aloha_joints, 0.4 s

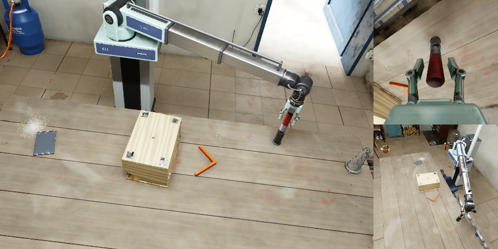R joints -67 89 274 274 0 -89 -88, 441 930 184, 0 0 -100, 42 91 0, 56. Torso joints 695. Base. Camera 1569 442 1339, -66 -1 -75, -10 99 8
[-1.174, 1.558, 0.274, 0.274, 0.002, -1.555, -1.539, 0.58, 0.695, 0.000, 0.000, 0.000]

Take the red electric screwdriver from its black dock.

[-1.172, 1.558, 0.274, 0.274, 0.009, -1.558, -1.548, 0.08, 0.695, 0.000, 0.000, 0.000]
